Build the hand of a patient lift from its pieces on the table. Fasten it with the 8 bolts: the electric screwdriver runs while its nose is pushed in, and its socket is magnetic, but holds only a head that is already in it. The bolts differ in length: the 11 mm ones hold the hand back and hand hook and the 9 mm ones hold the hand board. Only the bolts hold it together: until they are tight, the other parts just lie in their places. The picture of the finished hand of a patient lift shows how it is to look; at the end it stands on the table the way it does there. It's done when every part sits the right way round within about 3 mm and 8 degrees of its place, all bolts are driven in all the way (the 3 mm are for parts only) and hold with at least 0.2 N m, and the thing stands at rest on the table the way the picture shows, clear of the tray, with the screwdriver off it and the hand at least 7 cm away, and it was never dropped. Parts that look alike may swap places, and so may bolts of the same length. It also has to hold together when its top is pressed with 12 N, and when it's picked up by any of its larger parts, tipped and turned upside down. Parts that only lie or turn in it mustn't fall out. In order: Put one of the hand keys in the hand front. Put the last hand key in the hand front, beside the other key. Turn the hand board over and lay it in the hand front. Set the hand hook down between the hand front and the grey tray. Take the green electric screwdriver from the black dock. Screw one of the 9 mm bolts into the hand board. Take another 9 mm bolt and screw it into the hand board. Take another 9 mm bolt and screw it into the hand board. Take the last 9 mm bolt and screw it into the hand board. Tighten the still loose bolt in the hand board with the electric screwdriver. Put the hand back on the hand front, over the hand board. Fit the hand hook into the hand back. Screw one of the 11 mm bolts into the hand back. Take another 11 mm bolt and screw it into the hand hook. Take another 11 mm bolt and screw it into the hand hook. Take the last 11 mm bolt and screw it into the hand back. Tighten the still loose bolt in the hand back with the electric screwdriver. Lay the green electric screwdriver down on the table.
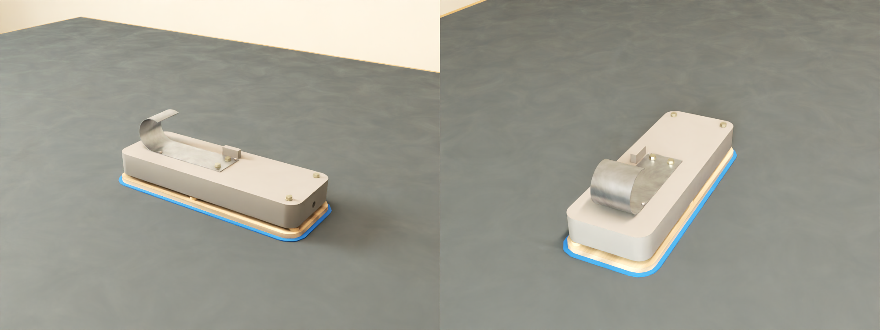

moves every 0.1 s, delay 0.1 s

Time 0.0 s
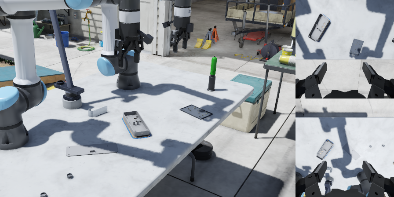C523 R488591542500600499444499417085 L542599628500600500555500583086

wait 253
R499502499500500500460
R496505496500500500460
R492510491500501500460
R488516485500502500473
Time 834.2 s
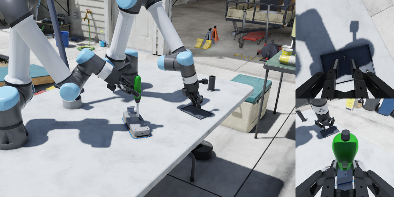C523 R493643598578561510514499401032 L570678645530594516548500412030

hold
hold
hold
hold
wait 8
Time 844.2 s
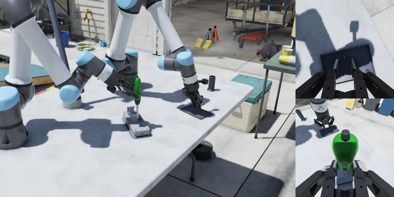C523 R493645598579561510514499401032 L570678645530594516548500412030

R500502500
R500503500
R500503500
R500502500
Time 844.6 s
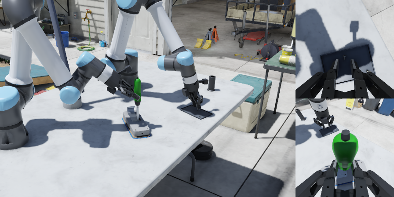C523 R493646598579561510514499401032 L570678645530594516548500412030

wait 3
R500501500
hold
R499501500
hold
R500501499
hold
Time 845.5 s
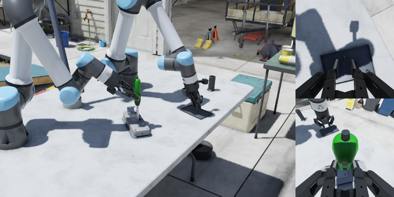C523 R493646598579560510514499401032 L570678645530594516548500412030

hold
R501501499
hold
R502500500
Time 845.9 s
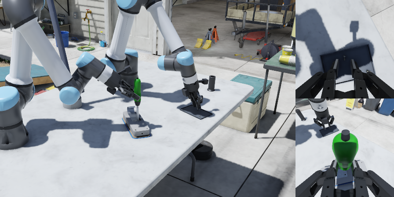C523 R493646598579561511514500401032 L570678645530594516548500412030

hold
R500500501
R499501502
hold
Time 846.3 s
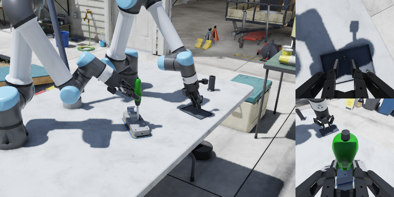C523 R493646598578561510513499401032 L570678645530594516548500412030

R498500501
R498501500
R498501498
hold
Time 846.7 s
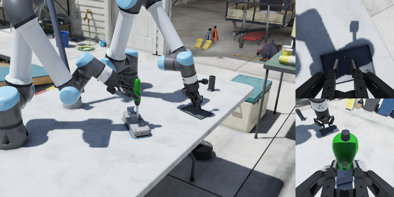C523 R492646598579560510514499401032 L570678645530594516548500412030

hold
R500500499
hold
hold
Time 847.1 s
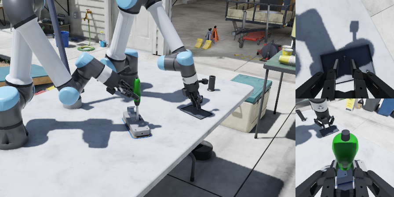C523 R492646598579560511514499401032 L570678645530594516548500412030

hold
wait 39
L500500500500500500479
L500500500500500501500
L500501500499500503500
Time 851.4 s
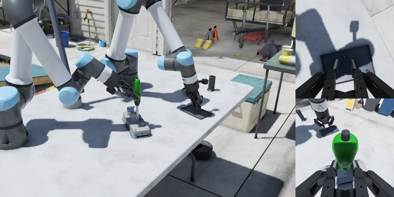C523 R492646598579560511514500401032 L570678645530594516548500412025

R500501500 L500501501497500506500
R501501500 L501501501495500509500
L501501500493499511500
R501501501 L502501500492499513500
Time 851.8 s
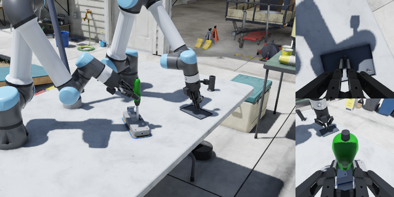C523 R492646598579561511514500401032 L571678646520597511548501412008

L502501501492499515500
L501501501492499516500
R500502500 L501501500492499515500
R500503500 L501501501492499513500
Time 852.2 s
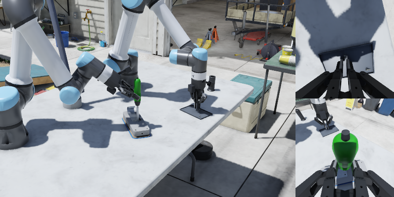C523 R493646598579561510513499401032 L571679646501600501549501413008

R500503500 L501502501493499511500
R500503500 L501503500495499509500
R500504500 L500503500497500506500
L500504500
